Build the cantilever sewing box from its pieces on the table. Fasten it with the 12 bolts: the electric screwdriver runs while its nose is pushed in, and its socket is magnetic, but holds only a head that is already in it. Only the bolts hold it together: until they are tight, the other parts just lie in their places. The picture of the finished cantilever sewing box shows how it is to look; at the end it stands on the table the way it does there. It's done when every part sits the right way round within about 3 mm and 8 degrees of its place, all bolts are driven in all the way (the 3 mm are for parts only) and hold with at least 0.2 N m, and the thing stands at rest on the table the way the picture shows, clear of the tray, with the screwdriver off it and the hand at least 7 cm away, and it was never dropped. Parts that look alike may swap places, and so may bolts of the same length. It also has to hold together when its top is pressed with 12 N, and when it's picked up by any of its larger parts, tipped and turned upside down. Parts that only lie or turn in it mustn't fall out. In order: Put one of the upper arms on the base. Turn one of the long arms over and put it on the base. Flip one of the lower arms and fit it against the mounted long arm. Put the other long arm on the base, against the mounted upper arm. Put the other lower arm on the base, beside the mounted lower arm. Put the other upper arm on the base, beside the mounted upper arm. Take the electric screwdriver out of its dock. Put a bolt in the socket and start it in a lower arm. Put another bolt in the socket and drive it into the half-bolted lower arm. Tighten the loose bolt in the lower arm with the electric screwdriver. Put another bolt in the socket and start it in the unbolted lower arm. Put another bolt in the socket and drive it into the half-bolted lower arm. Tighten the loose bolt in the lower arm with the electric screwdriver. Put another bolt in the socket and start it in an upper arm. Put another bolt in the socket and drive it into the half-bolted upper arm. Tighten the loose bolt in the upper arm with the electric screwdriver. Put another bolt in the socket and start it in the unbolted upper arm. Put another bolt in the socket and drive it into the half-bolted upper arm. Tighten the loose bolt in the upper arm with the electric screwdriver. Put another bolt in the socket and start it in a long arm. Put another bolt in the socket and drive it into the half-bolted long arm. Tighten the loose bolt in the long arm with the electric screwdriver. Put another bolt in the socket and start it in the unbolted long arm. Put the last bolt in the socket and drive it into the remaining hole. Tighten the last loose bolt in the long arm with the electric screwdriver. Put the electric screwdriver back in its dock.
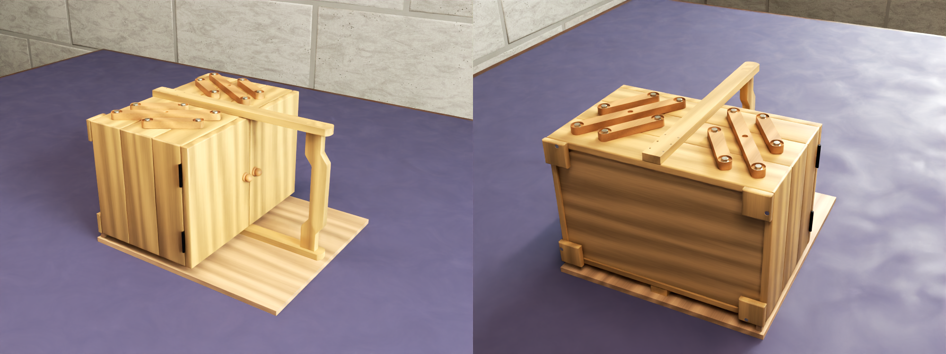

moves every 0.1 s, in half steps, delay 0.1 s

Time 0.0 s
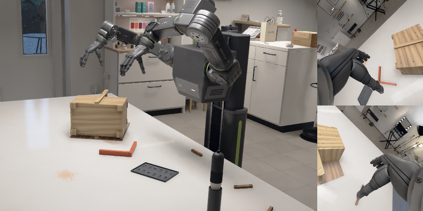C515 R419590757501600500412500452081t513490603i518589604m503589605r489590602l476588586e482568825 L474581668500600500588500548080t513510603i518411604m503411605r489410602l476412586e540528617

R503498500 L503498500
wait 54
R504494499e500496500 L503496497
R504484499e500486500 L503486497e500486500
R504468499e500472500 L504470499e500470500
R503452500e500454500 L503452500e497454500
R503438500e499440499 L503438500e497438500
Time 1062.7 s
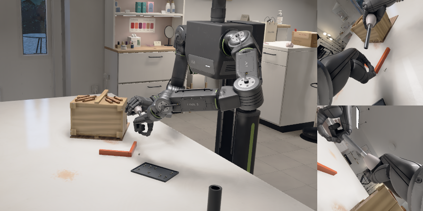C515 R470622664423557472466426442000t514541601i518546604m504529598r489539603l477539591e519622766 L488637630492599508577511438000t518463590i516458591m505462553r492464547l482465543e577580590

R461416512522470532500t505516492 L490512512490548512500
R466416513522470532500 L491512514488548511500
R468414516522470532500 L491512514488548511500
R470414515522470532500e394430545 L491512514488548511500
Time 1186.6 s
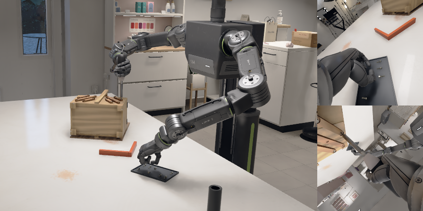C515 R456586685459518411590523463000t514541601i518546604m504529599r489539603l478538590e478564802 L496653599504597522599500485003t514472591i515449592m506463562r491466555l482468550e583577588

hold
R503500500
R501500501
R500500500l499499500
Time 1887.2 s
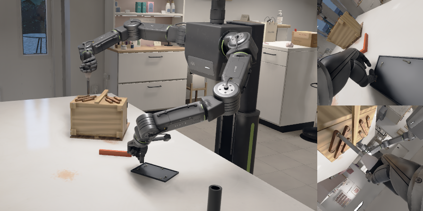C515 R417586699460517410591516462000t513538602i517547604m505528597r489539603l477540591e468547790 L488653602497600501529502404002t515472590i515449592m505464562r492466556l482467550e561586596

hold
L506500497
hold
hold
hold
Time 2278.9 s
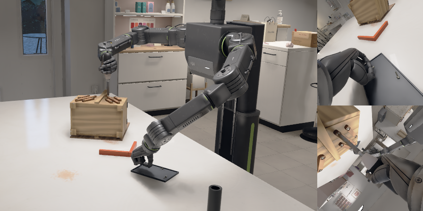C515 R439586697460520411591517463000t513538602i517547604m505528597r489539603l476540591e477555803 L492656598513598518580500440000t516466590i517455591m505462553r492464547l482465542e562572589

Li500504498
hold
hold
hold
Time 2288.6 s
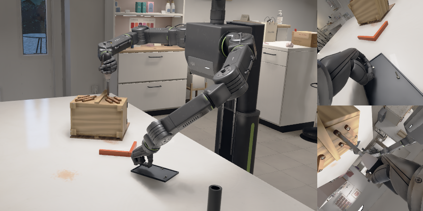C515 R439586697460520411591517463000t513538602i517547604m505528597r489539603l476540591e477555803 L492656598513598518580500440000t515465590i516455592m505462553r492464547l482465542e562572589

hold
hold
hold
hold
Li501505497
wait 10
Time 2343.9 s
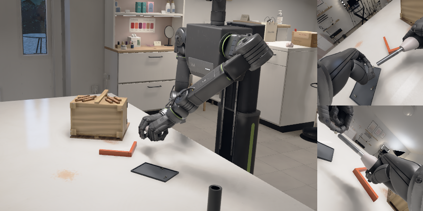C515 R489643644458586472422450462000t513539602i518546604m505528597r489539603l477539591e529627741 L501636612495598521597500523000t516465590i516455591m505463553r492463547l481464543e578544583

hold
hold
hold
hold
Ri499491497
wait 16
Rt499511496
hold
hold
hold
hold
hold
hold
hold
R501498499
R503498494
R503498492e492498488
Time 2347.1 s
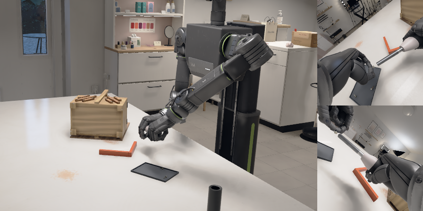C515 R489643644458586472422450462000t513538602i517547604m505528597r489539603l476539591e529627741 L501636612495598521597500523000t516465590i516455591m505463553r492463547l481464543e578544583

R504498493
hold
hold
hold
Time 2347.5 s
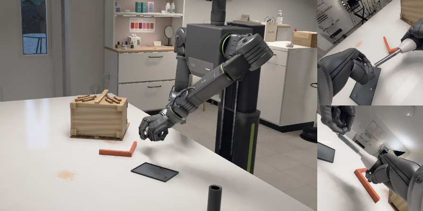C515 R489643643458586472422450462000t513538602i517547604m505528597r489539603l476539591e529627740 L501636612495598521597500523000t516465590i516455591m505463553r492463547l481464543e578544583

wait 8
Li503515491
hold
Lt502482484
hold
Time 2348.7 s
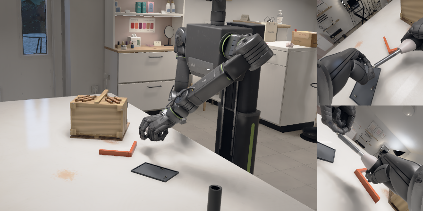C515 R489643643458586472422450462000t513538602i517547604m505528597r489539603l476539591e529627740 L501636612495598521597500523000t515465591i516455592m505463553r492463547l481464543e578544583

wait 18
R501496501
R501496499
R502496496e490498493
R502496496e483498491
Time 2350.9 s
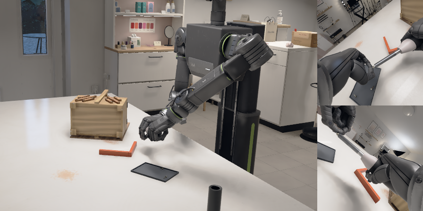C515 R489643642458586472422450462000t513538602i517547604m505528597r489539603l476539591e528627739 L501636612495598521597500523000t515465591i516455592m505463553r492463547l481464543e578544583

R503496494
R503498494
R503498494e490496490
R503496494e485496490 Li503515490
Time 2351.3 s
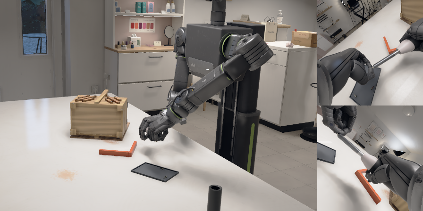C515 R489643641458586472422450462000t513538602i517546604m505528597r489539603l476539591e526627738 L501636612495598521597500523000t514465590i516455592m505463553r492463547l481464543e578544583

R503496494500502500500
R503496494t499512495
Lt504485490i504517487
R503496497 Li503515489
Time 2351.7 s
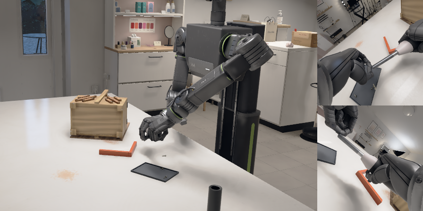C515 R490643640458586472422450462000t513538602i517546604m505528597r489539603l476539591e525626737 L501636611495598521597500523000t513462588i516458590m505463553r492463547l481464543e578544583

R501496504500500500500l501499500 L500498503
Lt506485491
L501498504i503514490
R501498501 Lt504504503i499497502m500500502r500501502l501501501
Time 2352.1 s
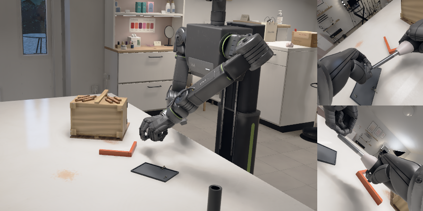C515 R490643640458586472422450462000t513538602i517546604m505528597r489539603l476540592e525626738 L501636611495598521597500523000t510458587i517462589m505463553r492463547l481464543e578544583

R501498501 Lt505505504m500501505r500502504l501502503
Lm500501507r500502506l501502505
Lt505499501i500500499
Li500501499
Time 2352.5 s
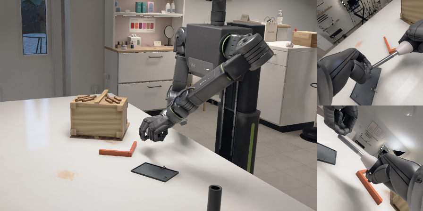C515 R490643640458586472422450462000t513538602i517546604m505528597r489539603l476540591e525626737 L501636611495598521597500523000t509461589i516460590m505464558r492466552l482467547e578544583

Lt505500501i500500499m500500502r500500501
Li500499500
Lr500500501l500500501
Li500501499
Lt505501501i500499500
hold
Rl502499499 Lt505500501i500501500
Lt505499500i500502499
Lt505500501i500500499l500500499
Lt505502502i500498501l500501500
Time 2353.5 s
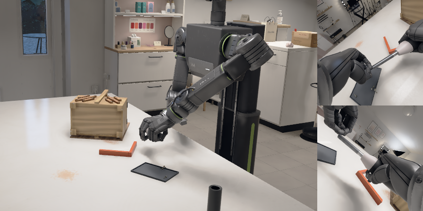C515 R490643640458586472422450462000t513538602i517546604m505528597r489539603l477539591e525626737 L501636611495598521597500523000t510461589i517460591m505464561r492466554l482467549e578544583

Lm500499501r500501501
Lt505501501i500499500l500500501
Lt505502502i499498501m500500501r500500501
hold
Rl500499500 Lt505500501i500499500
Lt505501501
Rm501500500
Lt505500501
Lt505499500i500501499r500500499
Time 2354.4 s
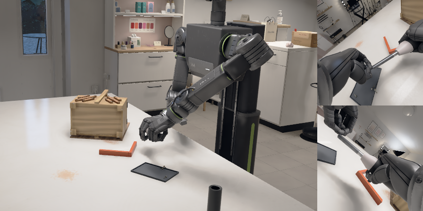C515 R490643640458586472422450462000t513538602i517546604m505528597r489539603l476540591e525626738 L501635611495598521597500523000t510461589i517460591m505464562r492466555l482467550e578544583

Rt499511496m500498499 Lm500500499l500500499
Rm500498498
Rl502498499
Rm500499499
hold
Rl501499500
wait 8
Rl502499499
hold
hold
hold
hold
hold
hold
hold
Rl499500500
hold
hold
Rl501499500
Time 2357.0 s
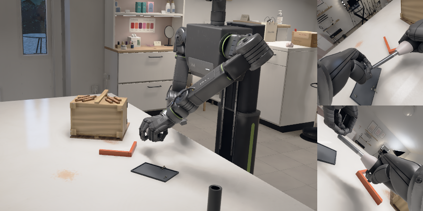C515 R490643640458586472422450462000t513538602i517546604m505527597r489539603l476540591e525626737 L501635611495598521597500523000t509461589i516460591m506464561r492466554l482467549e578544583

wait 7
R501496507
R500496514
R495496530
R490496548 Lt505500501
R487496559
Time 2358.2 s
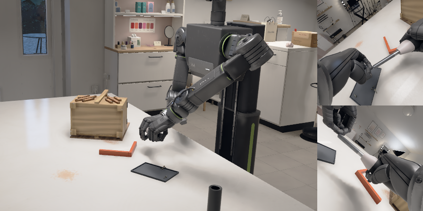C515 R489643643458586472422450462000t513538602i517546604m505527597r489539603l476540591e525627741 L501636611495598521597500522000t509461589i516460591m506464561r492466554l482467549e578544583

R485498566 Li500500499
R487498559 Li500499500
R492496546
R495496530 Li500500499
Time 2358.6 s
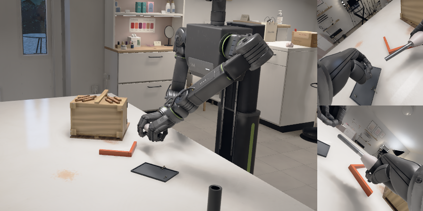C515 R487643652458586472422450462000t513538602i517546604m505527597r489539603l476540591e524628750 L501636612495598521597500523000t509461589i517460591m506464561r492466554l482467549e578544583

hold
Rl502499499 Lt505501501i500499500m500500501l500500501
hold
Lt505499500i500501499
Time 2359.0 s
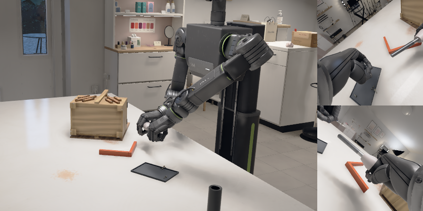C515 R486643655458586472422450462000t513538602i517546604m505527597r489539603l478539590e524628752 L501636611495598521597500523000t509461589i516460591m506464562r492466554l482467550e578544583

Rt500512496 Lm500500499l501500499
Rl499500500
Rt500512495
hold
hold
Rm500500499 Lt505500501
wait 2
Rt499511496m500499500 Li500499500
Rl501499500 Lt505501501m500500501l500500501
hold
Lt505500501i500500499
L501500501497502500500
L501502499496504498500
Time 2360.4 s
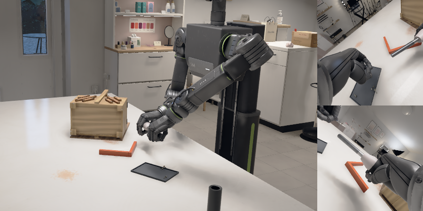C515 R486643655458586472422450462000t514538602i517546604m505528597r489539603l477540591e524628752 L501636611495598521597500522000t509461589i516459591m506464562r492466554l482467550e578544583

L502504496492510497500t505501501
L503506492489518494500i500499500r500500501
L506510489485524493500t503507502i499493501
L509514486483530491500t504503502i499496501
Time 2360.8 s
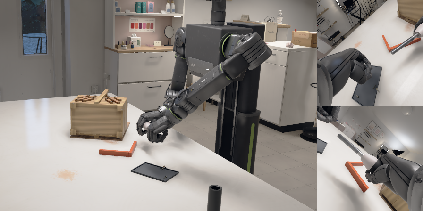C515 R486643655458586472422450462000t514538602i517546604m505528597r489539603l477540591e524628752 L502637610499599516599498514000t509461588i517459590m506464562r492466555l482467550e577544583

L510516485482534490500t503507502i499493501
L512516483485538490500t504503502i499497501
L515516483486540491500t503509502i499492501
Rl500499500 L515516483490542493500t503503501i500499501
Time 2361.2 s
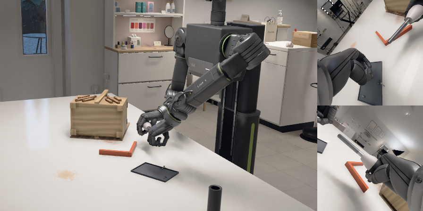C515 R486643655458586472422450462000t514538602i517546604m505528597r489539603l477540591e524628752 L504640606507600506600493494000t512467590i516454591m506464562r492466555l482467550e575544583

L517516484492542497500t502505500i499496500
L517514484496542501500t502503500e509514497
Re492498500 L515516483497542506500e523530495
L512514483498542510500
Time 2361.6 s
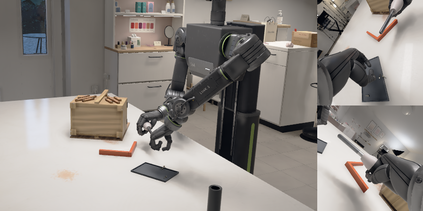C515 R486643655458586472422450462000t514538602i517546604m505528597r489539603l476540591e524627752 L506643603509600501595492471002t514471590i515450591m506464562r492466555l482467550e577546583

L512514483498538513500
L510510485500534514500e551564499
L509508486498528513500
Rl501498499 L507506490498520510500
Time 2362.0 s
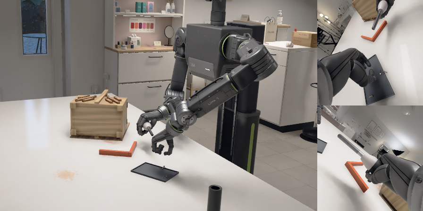C515 R486643655458586472422450462000t514538602i517546604m505528597r489539603l476540591e523628752 L508645600503600500588498453002t515472590i515450591m506464562r492466555l482467550e584555583

L506502495498512507500
hold
Rl501499500
L501498504500502500500
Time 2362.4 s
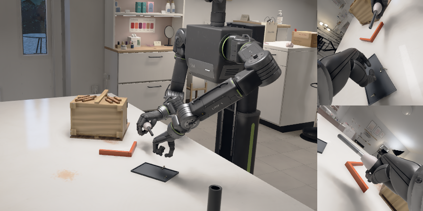C515 R486643655458586472422450462000t514538602i517546604m505528597r489539603l477539591e523628752 L508646599500600499586500449002t515472590i515450591m506464562r492466555l482467550e586557583

hold
hold
hold
hold
L501498501
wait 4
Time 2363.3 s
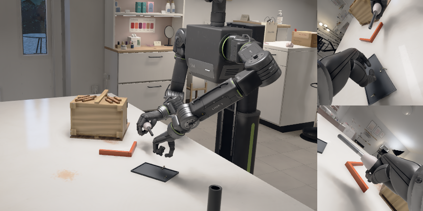C515 R486643655458586472422450462000t514538602i517546604m505528597r489539603l476540591e523628752 L508646599500600499585500448002t515472590i515450591m506464562r492466555l482467550e586557583

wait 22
L500498503500502500500i500499500
L498500504500506500500
Rl502499499 L497502506500512500500t500501500
L497506506500520500500
L498508507500528500500t500501500i500499500
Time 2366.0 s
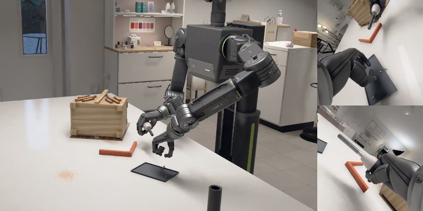C515 R486643655458586472422450462000t514538602i517546604m505528597r489539603l477540591e523628752 L508646599500600499582500443003t515472590i515449591m506464562r492466555l482467550e585559583

L496510507501536501500
L494512508500540500500t500501500i500499500
Rl499500500 L493514510500542500500
L493514510500542500500t500502500i500499500
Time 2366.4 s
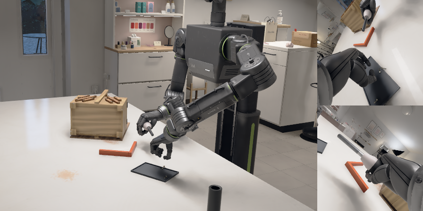C515 R486643655458586472422450462000t514538602i517546604m505528597r489539603l477540591e523628752 L507649600500600500568500427005t515473590i515448591m506464562r492466555l482467550e582562583

Rm500501500 L494512508500542500500t500501500
L494512508500540500500t500501500
Rm500499500l501499500 L496510507500538500500e460512507
Rm500499500 L496508507500530500500
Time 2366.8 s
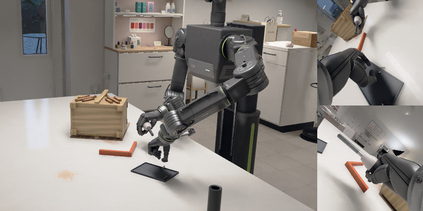C515 R486643655458586472422450462000t514538602i517546604m505528597r489539603l476540591e523628752 L506651601500600500550500413006t514474590i515447592m506464562r492466555l482467550e576566584

L497506506500522500500
L498504504499514501500
L500500503
hold
